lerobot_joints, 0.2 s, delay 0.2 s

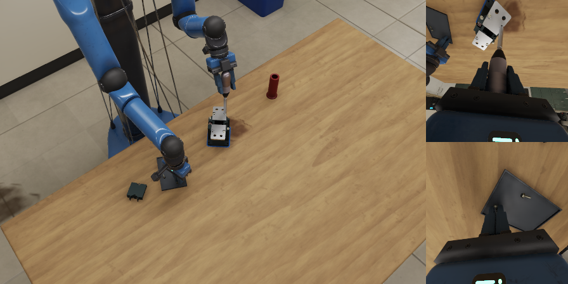R joints -3 20 62 4 -83 -101, 545 -174 16, -2 7 -100, -97 -23 1, 6. L joints -14 -3 130 0 -98 -1, 467 116 245, 46 -12 -88, 26 96 1, 39. Torso joints 742. Base. Camera 1242 -577 1359, -45 37 -81, 64 77 -1
{"right_j1.pos": -3.3, "right_j2.pos": 20.4, "right_j3.pos": 61.8, "right_j4.pos": 3.9, "right_j5.pos": -83.3, "right_j6.pos": -100.6, "right_grip.pos": 7, "left_j1.pos": -14.4, "left_j2.pos": -3.2, "left_j3.pos": 129.8, "left_j4.pos": -0.1, "left_j5.pos": -98.2, "left_j6.pos": -0.9, "left_grip.pos": 41, "t1.pos": 742.3, "forward.pos": 0.0, "left.pos": 0.0, "turn_left.pos": 0.0}

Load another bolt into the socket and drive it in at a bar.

{"right_j1.pos": -4.5, "right_j2.pos": 19.9, "right_j3.pos": 62.5, "right_j4.pos": 1.2, "right_j5.pos": -82.9, "right_j6.pos": -99.1, "right_grip.pos": 9, "left_j1.pos": -14.5, "left_j2.pos": -3.3, "left_j3.pos": 130.0, "left_j4.pos": -0.1, "left_j5.pos": -98.4, "left_j6.pos": -0.8, "left_grip.pos": 1, "t1.pos": 742.4, "forward.pos": 0.0, "left.pos": 0.0, "turn_left.pos": 0.0}
